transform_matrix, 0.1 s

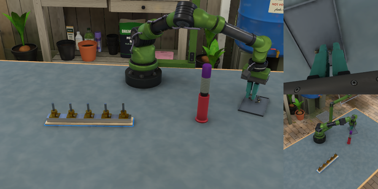R 153 454 35, -5 0 -100, -44 -90 3, 12. Camera 1293 145 668, -86 -10 -50, -11 99 -1
matrix: 0.896 -0.441 -0.053 0.153 -0.442 -0.897 -0.005 0.454 -0.045 0.028 -0.999 0.035; gripper: 0.012

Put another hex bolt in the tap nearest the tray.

matrix: 0.904 -0.425 -0.053 0.154 -0.428 -0.901 -0.076 0.457 -0.015 0.091 -0.996 0.026
